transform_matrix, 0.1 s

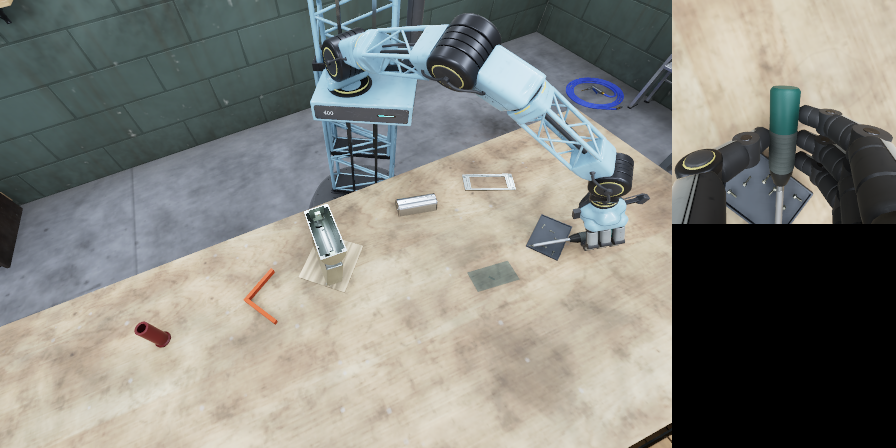R 445 809 71, -6 34 -94, 98 18 1, 25, tips 0 -26 176, 30 22 178, 0 22 178, -30 22 178. Base. Camera 1110 251 970, -53 -20 -82, -21 97 -10
matrix: -0.174 0.983 -0.059 0.445 0.921 0.183 0.343 0.809 0.348 0.006 -0.937 0.071; gripper: 0.025; thumb: 0.000 -0.026 0.176; index: 0.030 0.022 0.178; middle: 0.000 0.022 0.178; ring: -0.030 0.022 0.178
base: 0.000 0.000 0.000

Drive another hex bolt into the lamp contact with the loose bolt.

matrix: -0.136 0.990 -0.045 0.450 0.928 0.143 0.345 0.808 0.347 0.005 -0.938 0.072; gripper: 0.010; thumb: 0.000 -0.002 0.167; index: 0.030 0.009 0.174; middle: 0.000 0.007 0.172; ring: -0.030 0.009 0.174
